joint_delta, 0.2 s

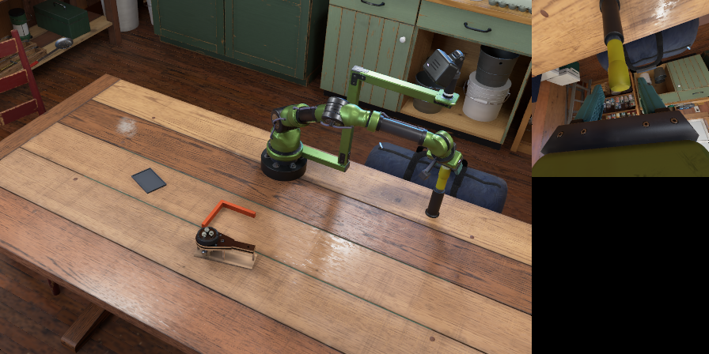R joints -56 52 52 61 -24 85 -104, -49 555 211, -64 11 -76, -18 -98 0, 60. Camera 1486 705 1348, -67 -35 -65, -49 87 3

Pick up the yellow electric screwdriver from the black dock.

R506506500519506476502500
